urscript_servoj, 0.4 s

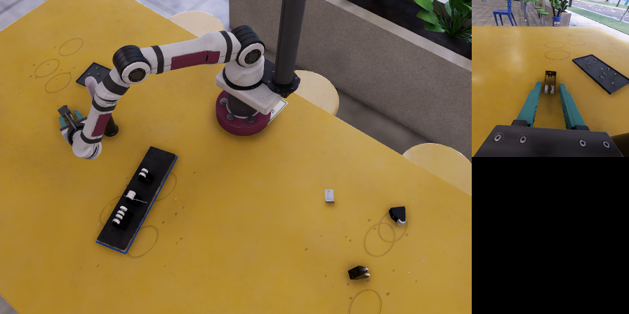R joints 24 70 79 -100 74 -56, 352 -394 785, -29 -84 -47, -94 33 0, 36. Camera 673 495 1875, -41 -32 -85, -62 79 0
servoj([0.4256, 1.2242, 1.3810, -1.7455, 1.3000, -0.9704])
rq_move(141)

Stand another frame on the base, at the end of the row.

servoj([0.4560, 1.2471, 1.3621, -1.7658, 1.2772, -0.9618])
